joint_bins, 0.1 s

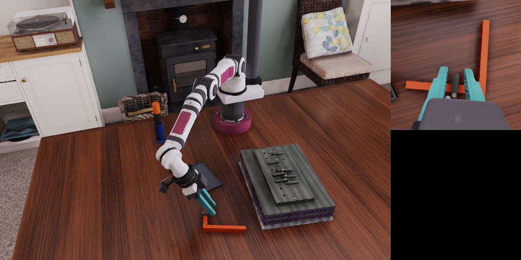R joints 38 75 36 -3 96 -146, 486 -242 812, 15 45 -88, 95 -31 0, 23. Camera 1127 -416 1604, -79 17 -59, 25 97 -5

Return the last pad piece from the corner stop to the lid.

128 131 125 128 128 128 74
